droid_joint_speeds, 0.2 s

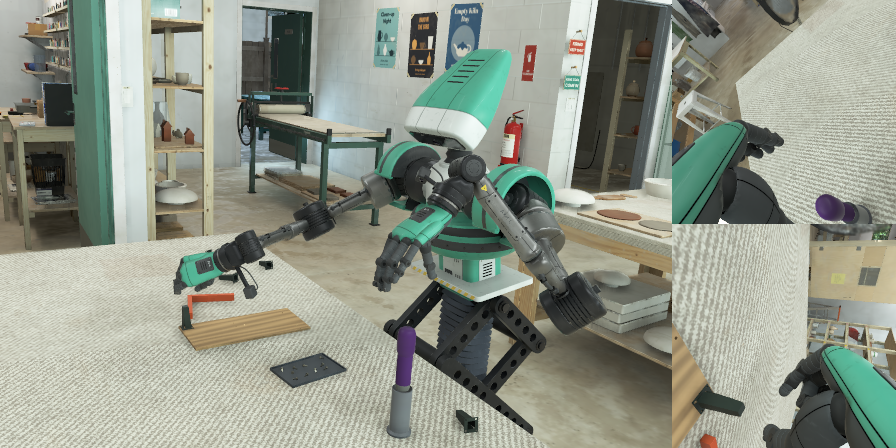R joints 68 19 -61 67 -1 -87 19, 677 -233 122, 1 -76 -64, 100 3 -2, 20, tips 15 23 124, 15 71 125, 7 44 74, -10 40 66, -21 39 59. L joints 37 58 8 124 63 -106 26, 445 341 316, 0 0 -100, -100 0 0, 96, tips 15 12 123, 21 -106 124, 4 -106 125, -13 -107 122, -28 -104 102. Torso joints 230. Base. Camera 1093 1198 686, -49 -84 -25, -87 49 5

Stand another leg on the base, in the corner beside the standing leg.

[0.00, 0.00, 0.00, 0.01, 0.00, -0.01, 0.00, 0.79, 0.000, 0.000, 0.000, 0.000, 0.000, 0.000, 0.000, 0.000, 0.000, 0.000, 0.000, 0.000, 0.000, 0.000, 0.000, -0.01, 0.00, 0.01, 0.00, 0.00, 0.00, 0.00, 0.00, 0.000, 0.000, 0.000, 0.000, 0.000, 0.000, 0.000, 0.000, 0.000, 0.000, 0.000, 0.000, 0.000, 0.000, 0.000, 0.000, 0.000, 0.000, 0.00]
